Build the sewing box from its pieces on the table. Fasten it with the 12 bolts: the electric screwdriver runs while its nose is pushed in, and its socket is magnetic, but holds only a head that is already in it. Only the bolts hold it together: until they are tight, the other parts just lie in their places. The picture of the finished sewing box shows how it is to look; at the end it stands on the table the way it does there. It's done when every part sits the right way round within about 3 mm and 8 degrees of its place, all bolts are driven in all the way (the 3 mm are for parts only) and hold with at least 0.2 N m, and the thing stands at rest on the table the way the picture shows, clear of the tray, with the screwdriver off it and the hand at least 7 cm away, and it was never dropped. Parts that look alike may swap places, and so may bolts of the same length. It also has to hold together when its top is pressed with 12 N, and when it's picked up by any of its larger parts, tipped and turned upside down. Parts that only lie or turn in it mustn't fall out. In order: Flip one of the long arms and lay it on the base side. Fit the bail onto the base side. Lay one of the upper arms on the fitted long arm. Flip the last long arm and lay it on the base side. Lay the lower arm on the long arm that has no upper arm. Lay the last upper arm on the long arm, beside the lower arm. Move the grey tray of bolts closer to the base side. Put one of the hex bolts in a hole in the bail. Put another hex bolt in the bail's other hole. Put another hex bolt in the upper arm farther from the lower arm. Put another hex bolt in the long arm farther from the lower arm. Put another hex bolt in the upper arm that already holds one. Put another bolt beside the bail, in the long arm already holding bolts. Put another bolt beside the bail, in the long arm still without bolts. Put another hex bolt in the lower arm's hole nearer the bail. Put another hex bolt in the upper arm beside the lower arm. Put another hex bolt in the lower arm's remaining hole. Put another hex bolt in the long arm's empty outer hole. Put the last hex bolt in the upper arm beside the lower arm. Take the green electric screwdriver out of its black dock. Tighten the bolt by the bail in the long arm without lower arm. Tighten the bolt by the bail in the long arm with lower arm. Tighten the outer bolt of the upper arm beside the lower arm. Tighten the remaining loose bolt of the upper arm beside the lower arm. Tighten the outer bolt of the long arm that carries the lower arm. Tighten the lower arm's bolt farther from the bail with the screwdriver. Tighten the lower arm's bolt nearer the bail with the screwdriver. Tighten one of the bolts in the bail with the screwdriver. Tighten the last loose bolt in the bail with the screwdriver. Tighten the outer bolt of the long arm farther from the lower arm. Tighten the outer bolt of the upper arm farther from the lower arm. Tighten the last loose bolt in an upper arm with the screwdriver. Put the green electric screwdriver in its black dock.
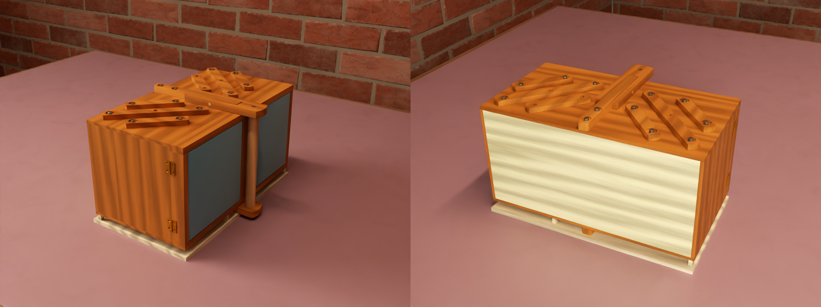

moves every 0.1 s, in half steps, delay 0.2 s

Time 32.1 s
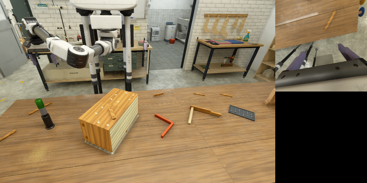C532 R354583461500600500401500483110e426555417

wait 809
E500499
E498486
E494462
E490438
E489430
E491445
hold
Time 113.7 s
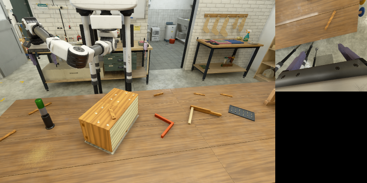C532 R354583461500600500401500483110e426555417

hold
hold
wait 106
E506500
E527500
E558500
